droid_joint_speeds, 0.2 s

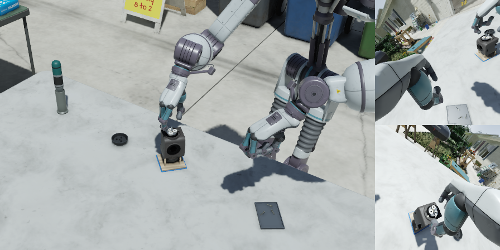R joints 34 21 -31 108 21 -82 20, 664 -67 171, 0 0 -100, 96 29 0, 40, tips 22 17 145, 22 100 146, 8 54 92. L joints 91 70 -101 116 56 -44 40, 621 298 246, 0 0 -100, -94 34 0, 8, tips 24 -38 133, 26 -78 135, 9 -55 93. Torso joints 563. Base. Camera 1482 913 1112, -54 -59 -60, -76 64 5

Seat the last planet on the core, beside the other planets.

[0.02, 0.08, -0.08, -0.12, 0.35, 0.24, -0.45, 0.67, 0.000, 0.000, 0.000, 0.000, 0.000, 0.000, 0.000, 0.000, 0.000, 0.00, 0.00, 0.00, 0.00, 0.00, 0.00, 0.00, 0.94, 0.000, 0.000, 0.000, 0.000, 0.000, 0.000, 0.000, 0.000, 0.000, 0.000, 0.000, 0.000, 0.00]
